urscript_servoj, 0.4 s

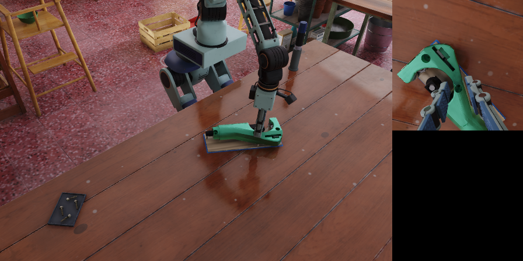R joints 35 40 15 88 -12 55 -48, 523 -227 85, -3 1 -100, 52 -85 -2, 32. Torso joints 279. Base. Camera 1044 -971 880, -56 48 -68, 66 76 0
servoj([0.6064, 0.6987, 0.2571, 1.5429, -0.2039, 0.9595, -0.8291])
rq_move(196)
set_torso([0.279])
set_base([0.000, 0.000, 0.0000])

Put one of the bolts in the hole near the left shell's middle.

servoj([0.6119, 0.6493, 0.2667, 1.5211, -0.1887, 1.0317, -0.8399])
